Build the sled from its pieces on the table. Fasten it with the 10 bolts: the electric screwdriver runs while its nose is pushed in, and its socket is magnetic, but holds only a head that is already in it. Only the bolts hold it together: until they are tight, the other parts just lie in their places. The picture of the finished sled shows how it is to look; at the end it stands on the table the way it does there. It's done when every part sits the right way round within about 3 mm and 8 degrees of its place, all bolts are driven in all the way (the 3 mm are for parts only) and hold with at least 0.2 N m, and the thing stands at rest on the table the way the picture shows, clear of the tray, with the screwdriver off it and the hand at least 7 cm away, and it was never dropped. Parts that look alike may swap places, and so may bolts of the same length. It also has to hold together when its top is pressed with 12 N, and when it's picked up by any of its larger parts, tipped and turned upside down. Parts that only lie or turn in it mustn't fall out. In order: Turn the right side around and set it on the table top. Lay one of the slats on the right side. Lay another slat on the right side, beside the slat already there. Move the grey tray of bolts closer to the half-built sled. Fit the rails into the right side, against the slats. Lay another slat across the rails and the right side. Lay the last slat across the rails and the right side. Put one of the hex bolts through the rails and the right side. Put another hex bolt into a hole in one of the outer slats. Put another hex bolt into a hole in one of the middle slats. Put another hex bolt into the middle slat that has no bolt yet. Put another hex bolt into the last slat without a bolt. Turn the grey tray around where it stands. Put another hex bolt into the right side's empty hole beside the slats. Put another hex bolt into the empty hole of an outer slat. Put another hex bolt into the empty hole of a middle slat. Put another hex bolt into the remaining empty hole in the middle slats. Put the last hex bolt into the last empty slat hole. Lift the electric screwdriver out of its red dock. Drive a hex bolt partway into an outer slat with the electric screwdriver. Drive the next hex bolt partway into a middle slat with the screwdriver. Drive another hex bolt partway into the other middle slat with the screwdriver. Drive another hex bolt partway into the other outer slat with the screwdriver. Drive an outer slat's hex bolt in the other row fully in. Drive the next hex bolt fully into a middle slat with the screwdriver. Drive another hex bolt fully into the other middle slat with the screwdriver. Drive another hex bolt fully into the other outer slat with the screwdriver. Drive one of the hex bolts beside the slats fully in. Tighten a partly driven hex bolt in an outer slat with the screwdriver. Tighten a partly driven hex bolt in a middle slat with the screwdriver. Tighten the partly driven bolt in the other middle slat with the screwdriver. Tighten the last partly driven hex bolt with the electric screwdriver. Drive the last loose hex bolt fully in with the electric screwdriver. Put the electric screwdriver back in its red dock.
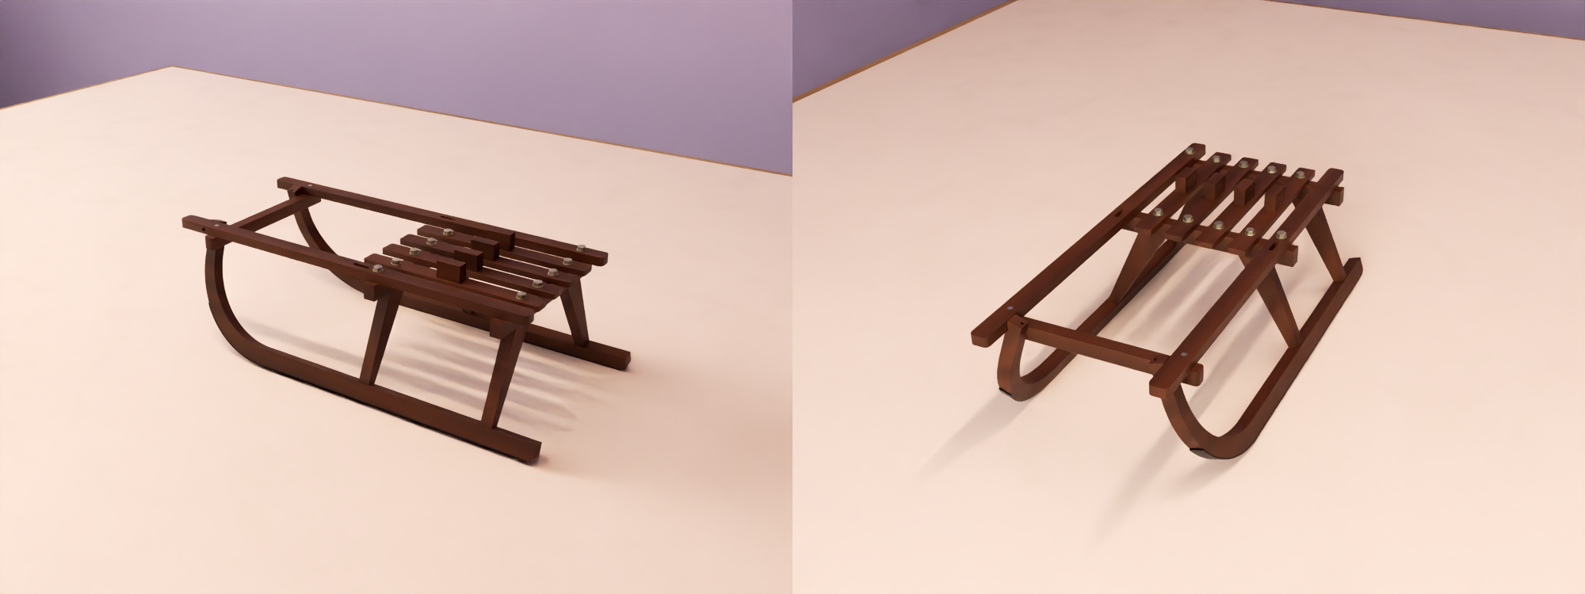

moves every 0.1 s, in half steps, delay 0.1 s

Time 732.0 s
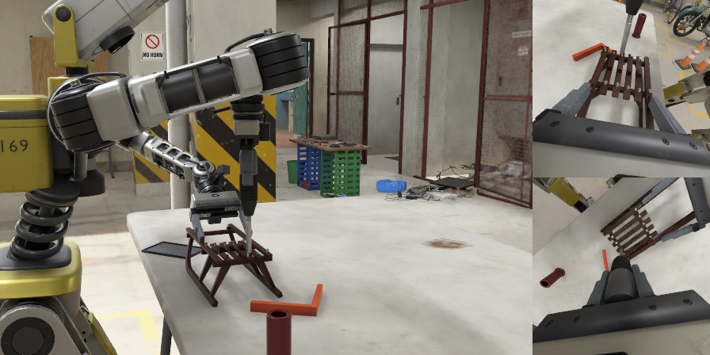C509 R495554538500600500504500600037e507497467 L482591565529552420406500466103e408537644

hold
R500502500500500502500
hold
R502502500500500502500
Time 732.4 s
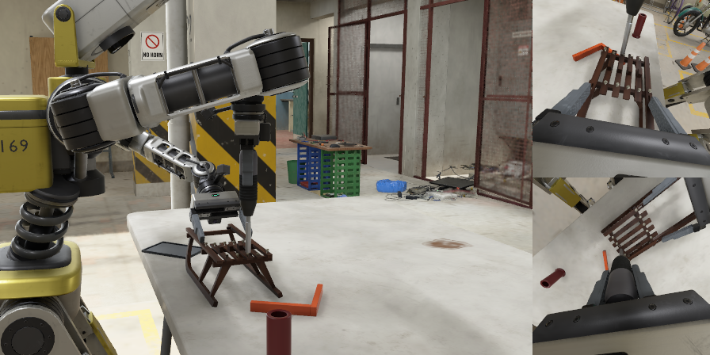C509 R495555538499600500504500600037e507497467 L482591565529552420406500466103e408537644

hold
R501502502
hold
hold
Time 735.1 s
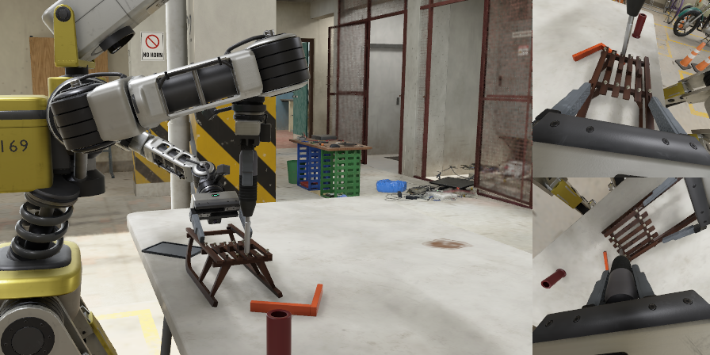C509 R495555538498600499504501600037e508497467 L482591565529552420406500466103e408537644

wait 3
R502500500501500496500
hold
hold
R504502501
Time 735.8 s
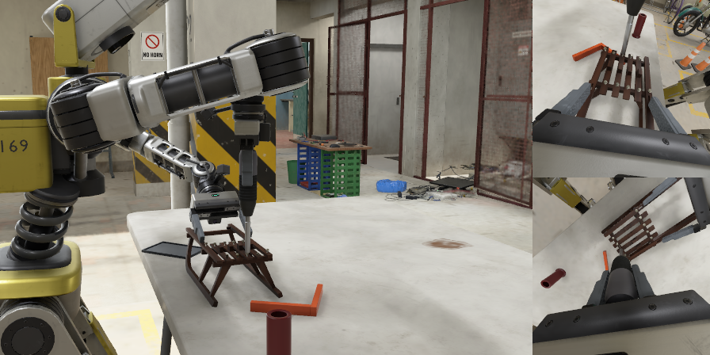C509 R495555538499600500504500600037e508497467 L482591565529552420406500466103e408537644

hold
R502504500
hold
hold
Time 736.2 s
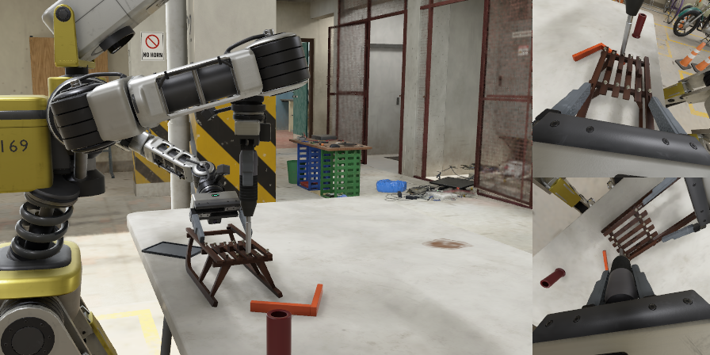C509 R495555538499600500504500600037e508497467 L482591565529552420406500466103e408537644

hold
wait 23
R502506500500500502500
R502508500
R500510500500500498500
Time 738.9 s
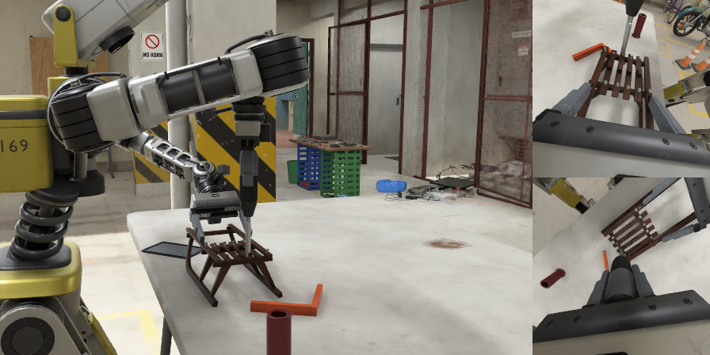C509 R495555538498600500504500600037e508497467 L482591565529552420406500466103e408537644

R502510500
R504510501
R504510501
hold
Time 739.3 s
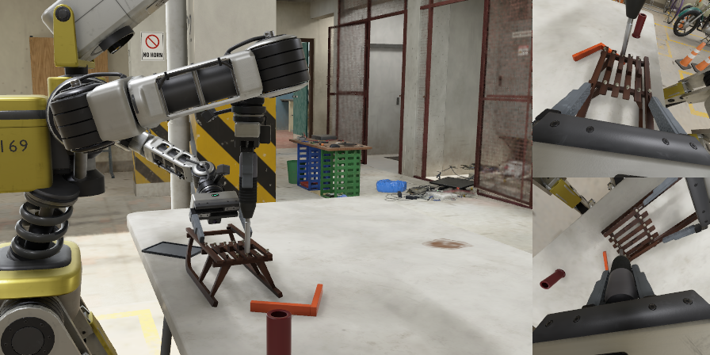C509 R495556538498600500504500600037e508498467 L482591565529552420406500466103e408537644

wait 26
R504506501
R504504501
R504500501
R504496501
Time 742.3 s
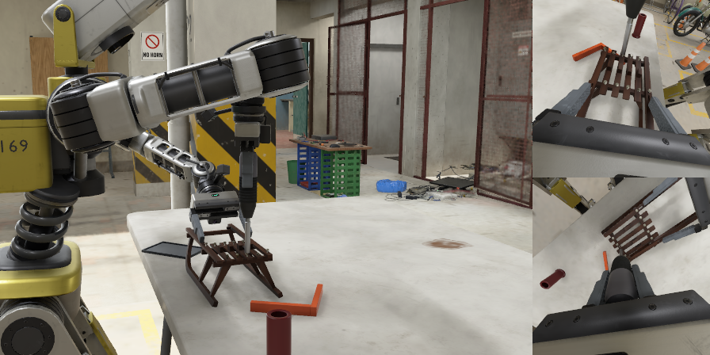C509 R495555538498600500504500600037e508498467 L482591565529552420406500466103e408537644

Re498490500
hold
hold
R500502500500500498500
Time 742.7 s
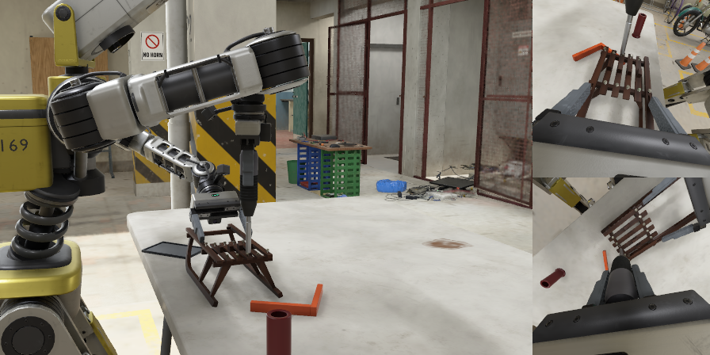C509 R495555538499600500505500600037e507496467 L482591565529552420406500466103e408537644

hold
hold
hold
R500504500
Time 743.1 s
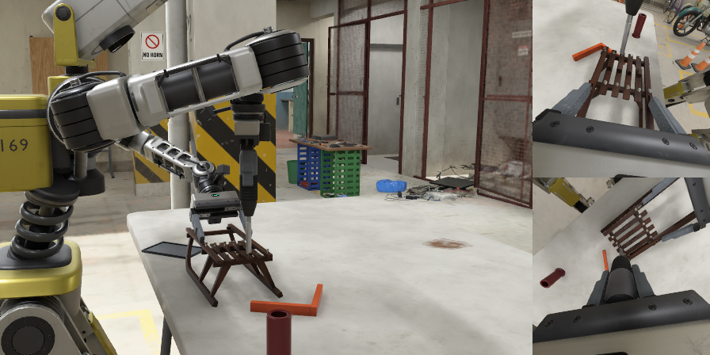C509 R495555538500600500505500600037e507496466 L482591565529552420406500466103e408537644

R500506500500498502500
R500508500
R502510500500500500500
R502510500
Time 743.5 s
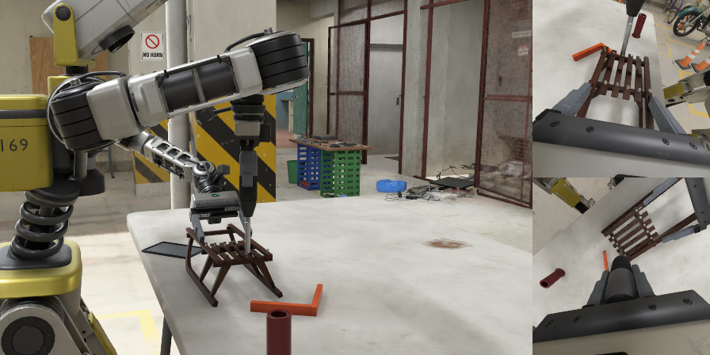C509 R495555538499600500504500600037e507496467 L482591565529552420406500466103e408537644

R503510503
hold
hold
hold
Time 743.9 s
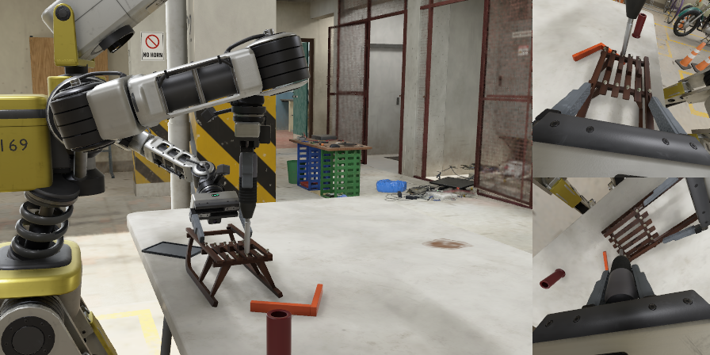C509 R495556538498600499504501600037e508497467 L482591565529552420406500466103e408537644

hold
hold
hold
hold
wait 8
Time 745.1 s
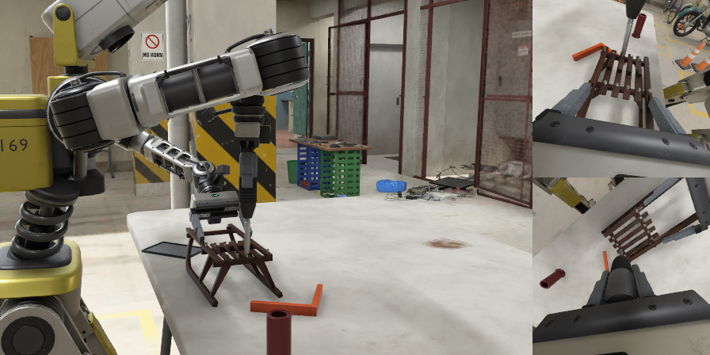C509 R495556538498600499504501600037e508497467 L482591565529552420406500466103e408537644

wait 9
R502506500
R502498500
R504490501
R506486501
R506482501
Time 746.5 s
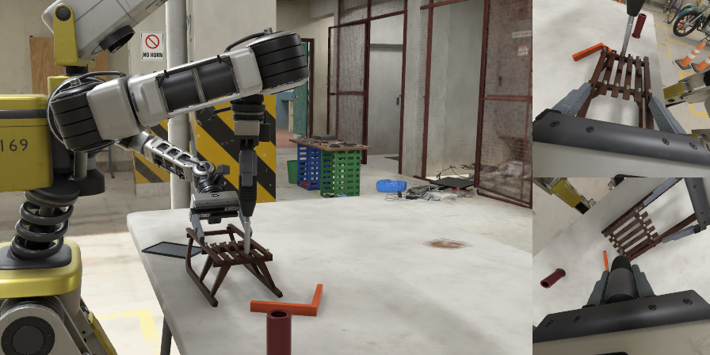C509 R495554538499600500504500600037e507496467 L482591565529552420406500466103e408537644

R506480499500500498500
R511482499
R510488500500500498500
hold
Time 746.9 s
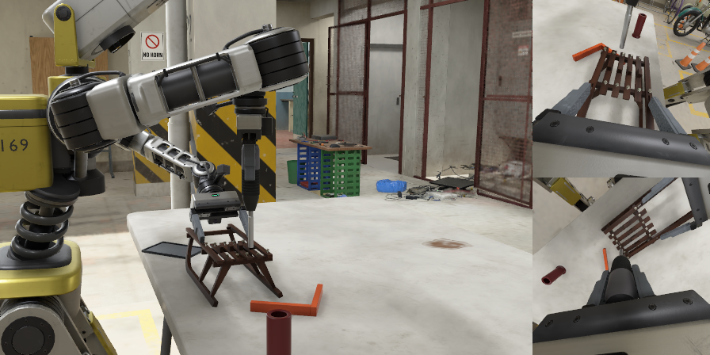C509 R496551538500600500504500600037e507495466 L482591565529552420406500466103e408537644

hold
R500498500
hold
hold
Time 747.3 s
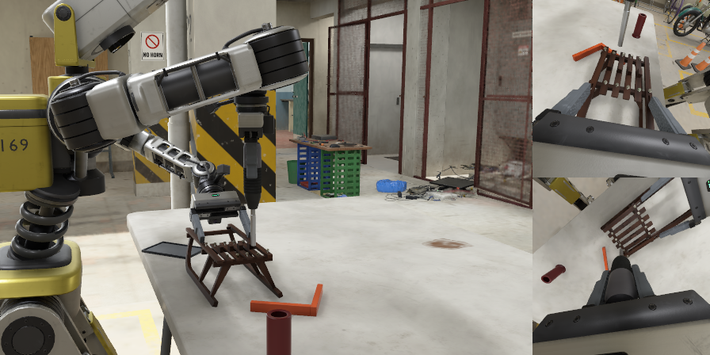C509 R497551538501600500504500600037e507495466 L482591565529552420406500466103e408537644

hold
hold
hold
hold
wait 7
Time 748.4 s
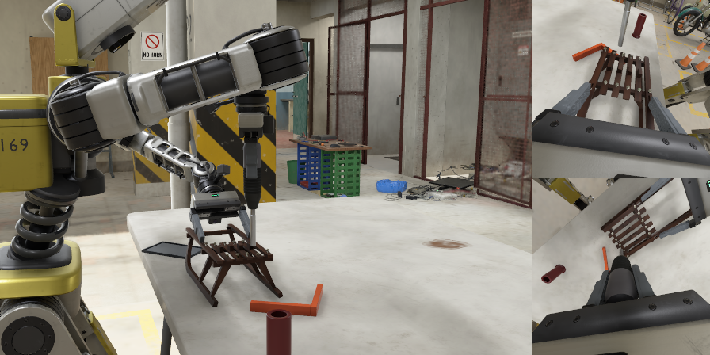C509 R497551538501600500504500600037e507495466 L482591565529552420406500466103e408537644

hold
hold
hold
hold
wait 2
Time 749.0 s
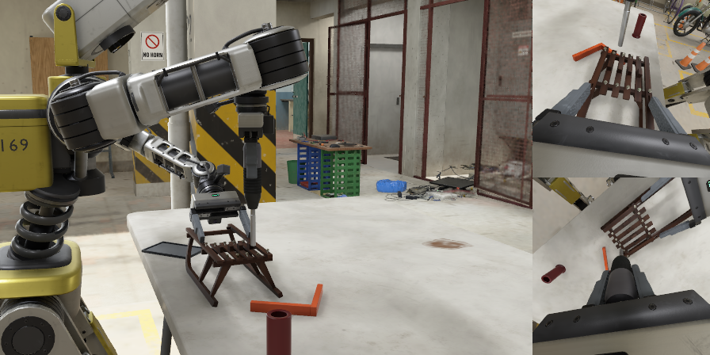C509 R497551538501600500504500600037e507495466 L482591565529552420406500466103e408537644

hold
hold
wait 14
R494500501
R485504501
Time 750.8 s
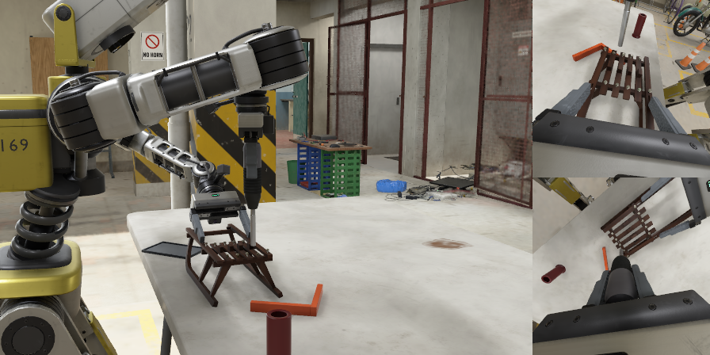C509 R497551538501600500504500600037e507495466 L482591565529552420406500466103e408537644

R484508500
R488510499
R494508501
hold
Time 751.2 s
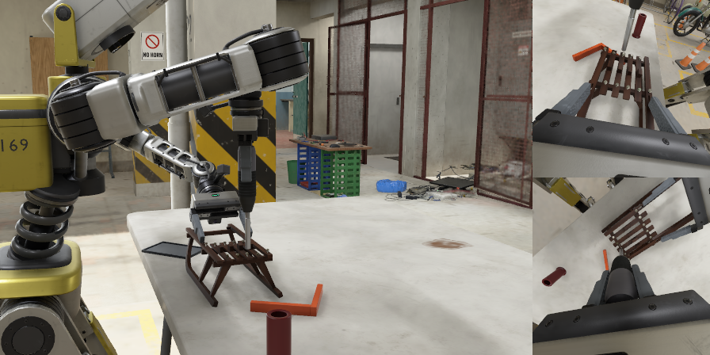C509 R494553537501600500504500600037e507495466 L482591565529552420406500466103e408537644

R500498500
hold
hold
hold
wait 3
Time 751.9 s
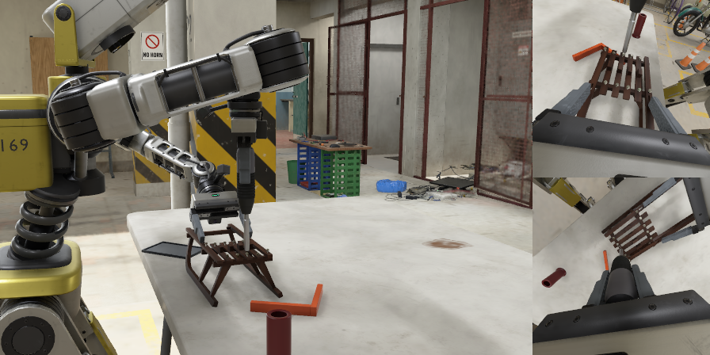C509 R494553537501600500504500600037e507495466 L482591565529552420406500466103e408537644

hold
hold
hold
hold
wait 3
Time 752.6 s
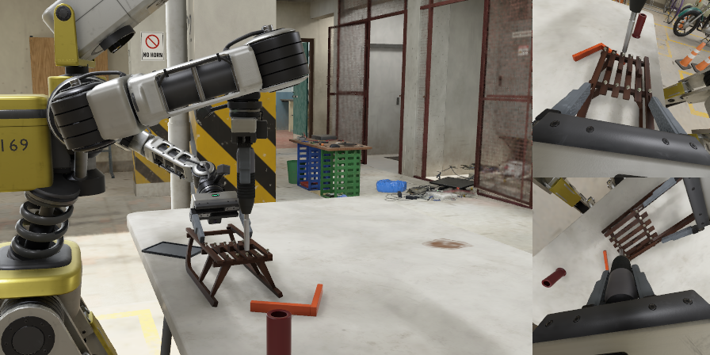C509 R494553537501600500504500600037e507495466 L482591565529552420406500466103e408537644

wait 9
R500500502
R500504502
R502504500
R502504500
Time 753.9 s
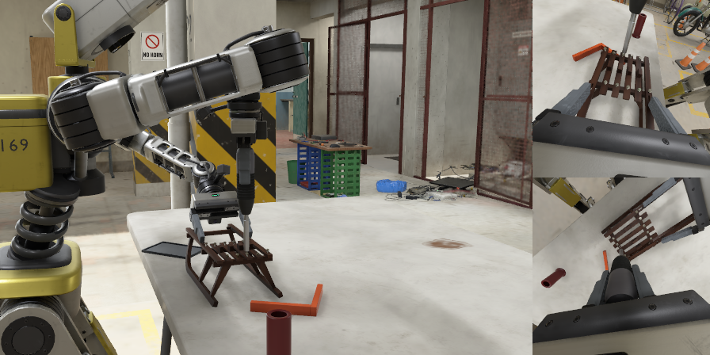C509 R494554538501600500504500600037e507496467 L482591565529552420406500466103e408537644

hold
R500502500
R500502500
hold
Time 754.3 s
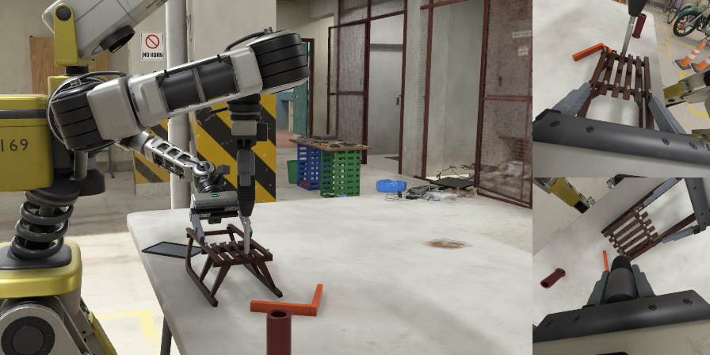C509 R494555538501600500504500600037e507496467 L482591565529552420406500466103e408537644

R500502500500500498500
hold
R502502500500500498500
hold
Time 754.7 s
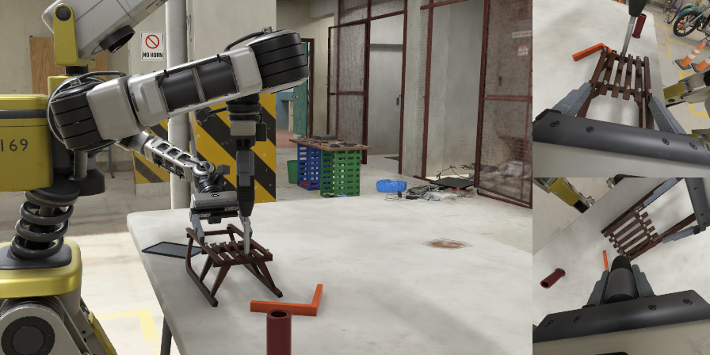C509 R493555537501600500504500600037e507496467 L482591565529552420406500466103e408537644

R502502500501500496500
hold
hold
R504502501
hold
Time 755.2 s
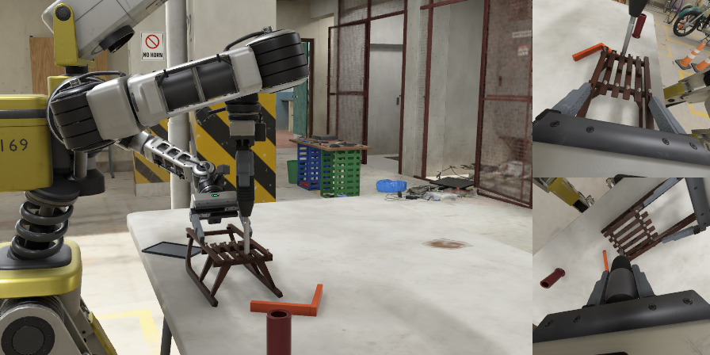C509 R493555537502600500504499600037e507496467 L482591565529552420406500466103e408537644

hold
hold
hold
hold
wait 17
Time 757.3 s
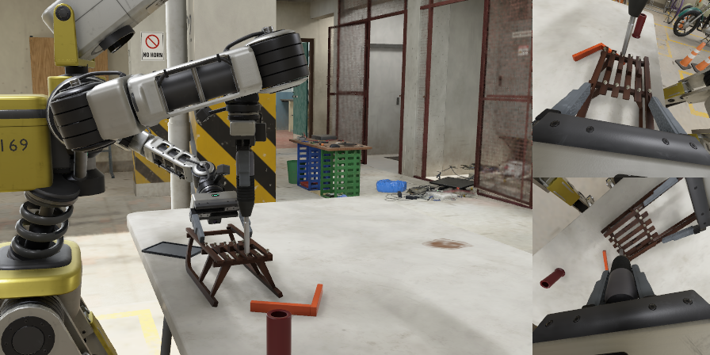C509 R493555537502600500504499600037e507496466 L482591565529552420406500466103e408537644

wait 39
R502502500501500496500
hold
R504502501500500498500
hold
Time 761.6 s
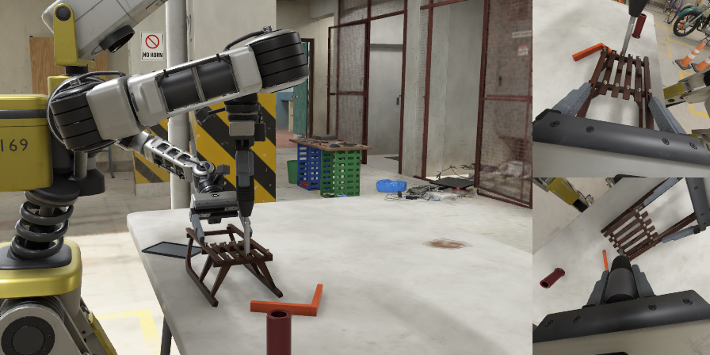C509 R493555537503600501504499600037e507496466 L482591565529552420406500466103e408537644

R504504501
hold
hold
hold
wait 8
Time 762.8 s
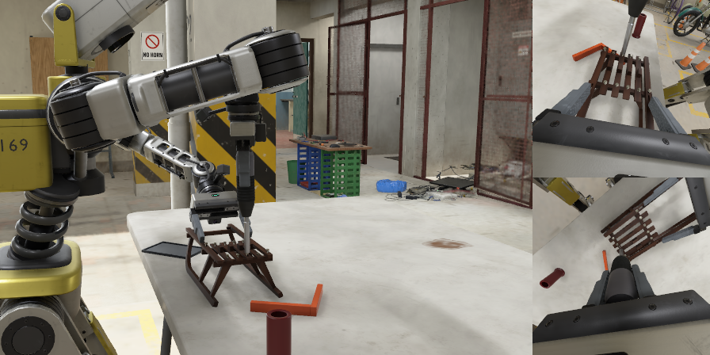C509 R494555537502600501504499600037e507496466 L482591565529552420406500466103e408537644

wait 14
R502504500500500498500
hold
R501508502
R501510502
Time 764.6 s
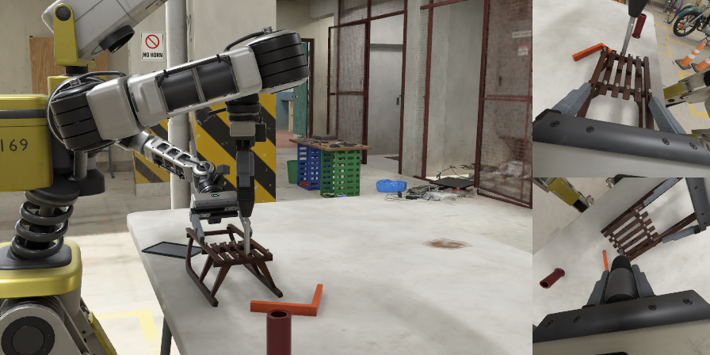C509 R493555537502600501504499600037e507496466 L482591565529552420406500466103e408537644

hold
R504510501
hold
R504510501
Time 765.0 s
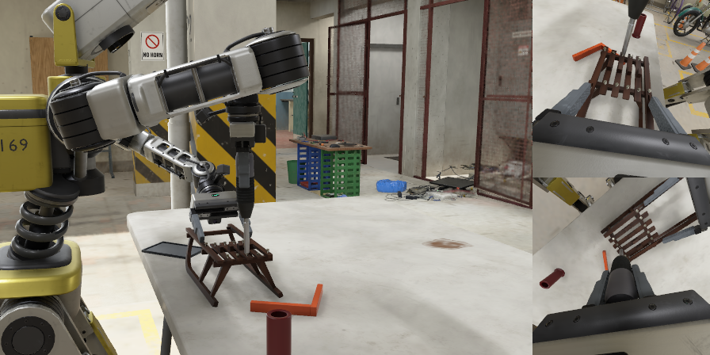C509 R493556537502600500504499600037e507496467 L482591565529552420406500466103e408537644

hold
hold
hold
hold
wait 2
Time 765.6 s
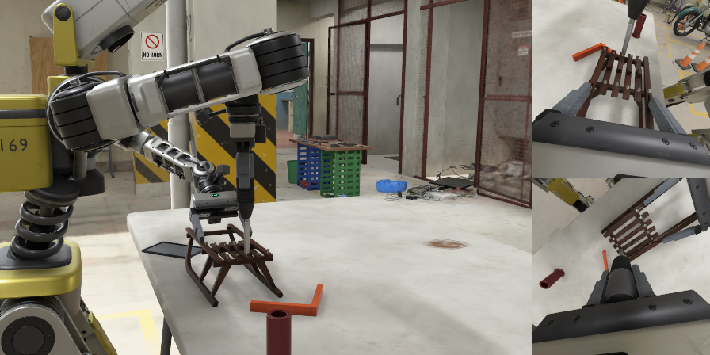C509 R493556537502600500504499600037e507496467 L482591565529552420406500466103e408537644

hold
hold
hold
hold
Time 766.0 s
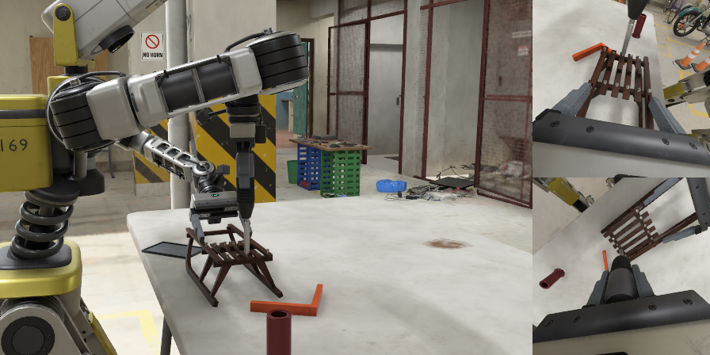C509 R493556537502600500504499600037e507496467 L482591565529552420406500466103e408537644

hold
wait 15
R502508500
R502504500
R503502503
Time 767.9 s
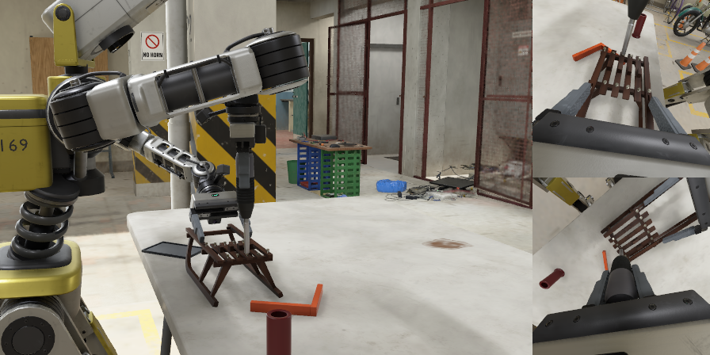C509 R493556537502600501504499600037e507496467 L482591565529552420406500466103e408537644

R504498501
R502498500
R502500500
hold
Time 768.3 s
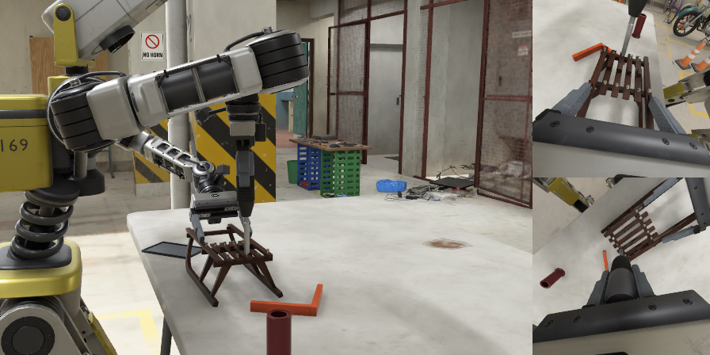C509 R493555537502600501504499600037e507496466 L482591565529552420406500466103e408537644

R504502501501500496500
hold
hold
hold
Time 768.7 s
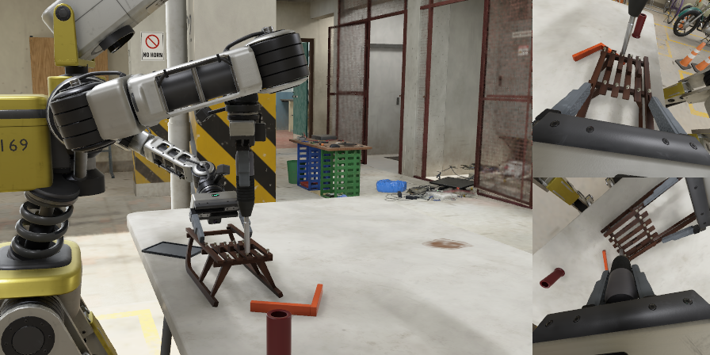C509 R493555537503600501504499600037e507496466 L482591565529552420406500466103e408537644

R504504501500500498500
hold
R502508500
R501510502500500498500
R503510503
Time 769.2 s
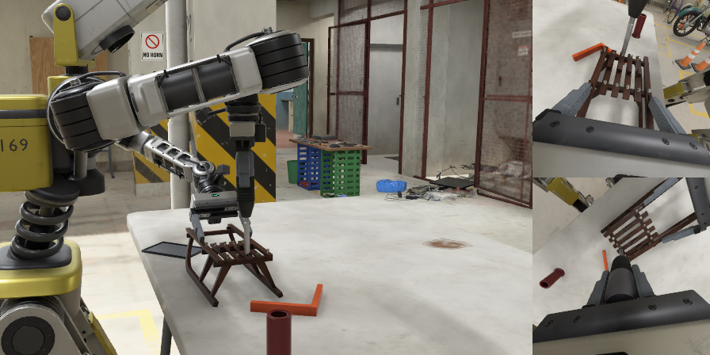C509 R493555537502600501504499600037e507496466 L482591565529552420406500466103e408537644

R504510501
hold
hold
hold
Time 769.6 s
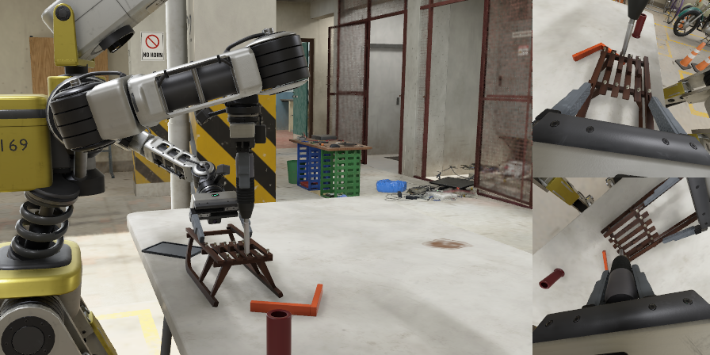C509 R493556537502600501504499600037e508497466 L482591565529552420406500466103e408537644

hold
hold
hold
hold
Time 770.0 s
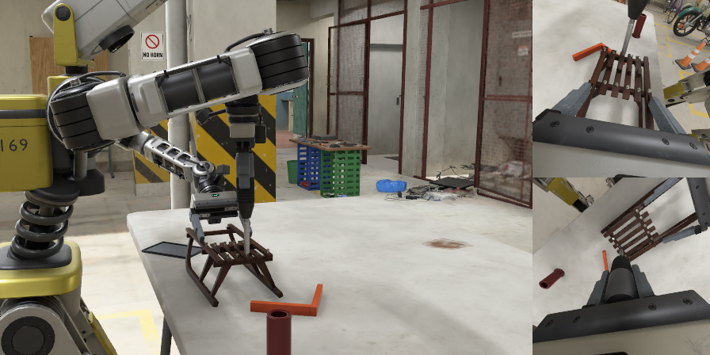C509 R493556537502600501504499600037e508497466 L482591565529552420406500466103e408537644

hold
hold
hold
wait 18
R504498501
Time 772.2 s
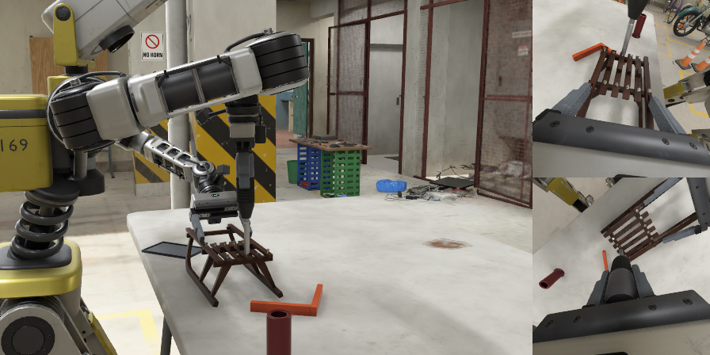C509 R493556537502600501504499600037e508497466 L482591565529552420406500466103e408537644

R502488500
R506484501
R510480502500500500500
R514480501499500504500
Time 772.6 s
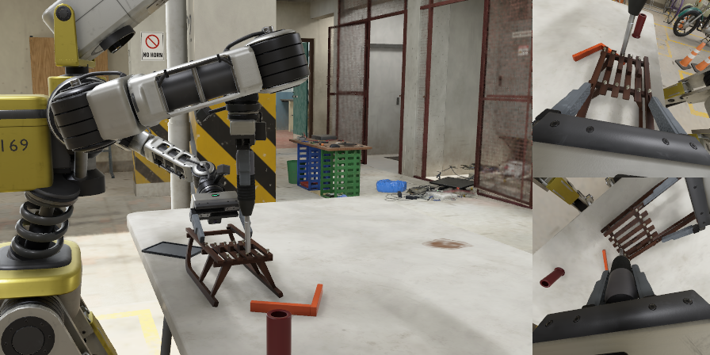C509 R494554537503600501504499600037e507496466 L482591565529552420406500466103e408537644

R516484500499500504500e497492497
R512490501
hold
hold
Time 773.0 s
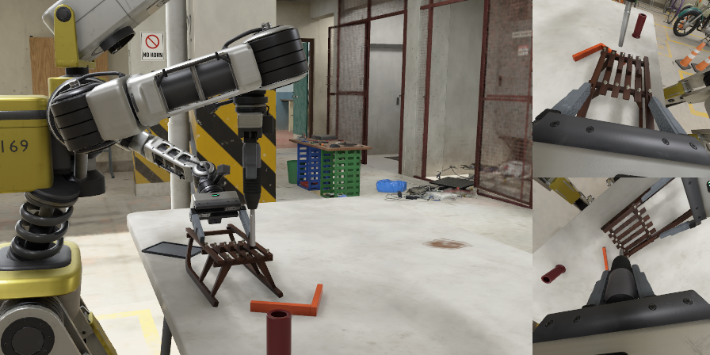C509 R497551537501600500504500600037e507494466 L482591565529552420406500466103e408537644

hold
hold
hold
R502498500
hold
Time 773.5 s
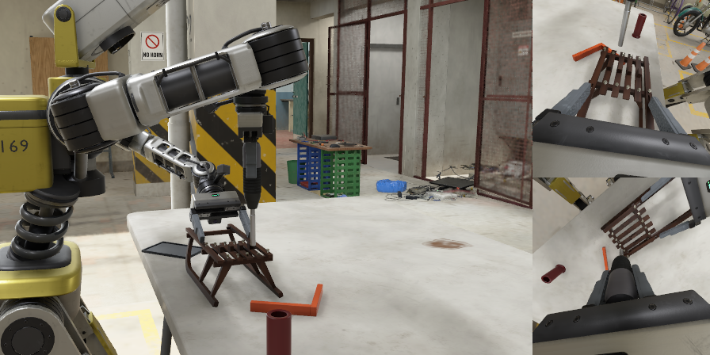C509 R497551538501600500504500600037e507494466 L482591565529552420406500466103e408537644

hold
hold
hold
hold
hold
R500498500
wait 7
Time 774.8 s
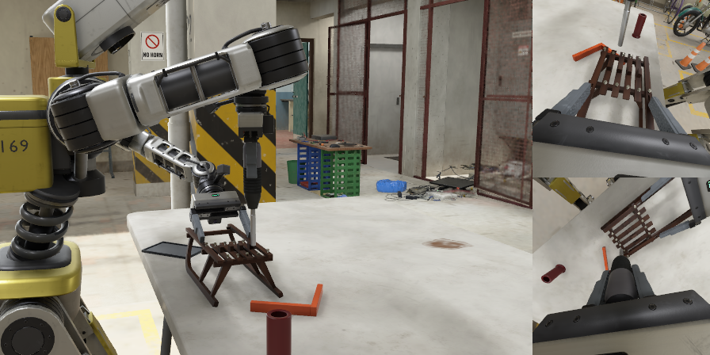C509 R497551538501600500504500600037e507494466 L482591565529552420406500466103e408537644

hold
hold
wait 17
R496500501
R488504499
